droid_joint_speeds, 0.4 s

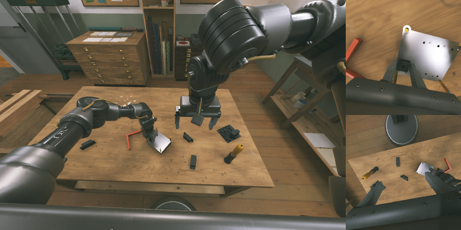R joints 115 12 -86 124 -83 25 -155, 381 -66 461, 0 0 -100, 0 100 0, 110. L joints 73 14 -114 68 -58 -5 -70, 548 174 59, 0 0 -100, -58 -82 -1, 35. Torso joints 867. Base. Camera 129 3 801, 66 2 -75, 3 -100 0

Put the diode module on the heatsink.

[0.00, 0.00, 0.00, 0.00, 0.00, 0.00, 0.00, 0.00, 0.18, 0.10, 0.09, 0.29, -0.18, -0.01, 0.16, 0.68, 0.000, 0.000, 0.000, 0.000]
